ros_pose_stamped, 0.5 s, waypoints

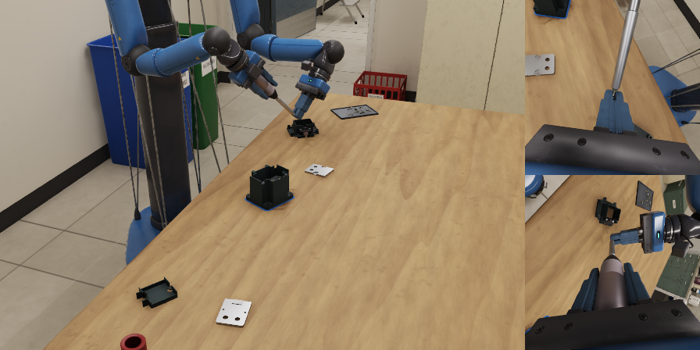R 457 56 216, 10 69 -72, 1 72 69, 36. L 452 178 106, 1 -64 -77, -100 -1 -1, 3. Base. Camera 1672 -908 737, -70 54 -46, 62 79 -2
right_pose: {position: {x: 0.4568, y: 0.0563, z: 0.2157}, orientation: {x: 0.022, y: 0.926, z: 0.373, w: 0.046}}
right_gripper: {position: 0.0362}
left_pose: {position: {x: 0.4522, y: 0.1784, z: 0.1056}, orientation: {x: 0.665, y: -0.664, z: 0.245, w: 0.238}}
left_gripper: {position: 0.0030}
base: {forward: 0.0000, left: 0.0000, turn_left: 0.000}

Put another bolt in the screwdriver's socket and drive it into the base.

right_pose: {position: {x: 0.4566, y: 0.0635, z: 0.2094}, orientation: {x: 0.022, y: 0.926, z: 0.374, w: 0.046}}
right_gripper: {position: 0.0267}
left_pose: {position: {x: 0.4516, y: 0.1770, z: 0.1070}, orientation: {x: 0.664, y: -0.663, z: 0.247, w: 0.240}}
left_gripper: {position: 0.0045}
base: {forward: -0.0001, left: 0.0000, turn_left: 0.000}
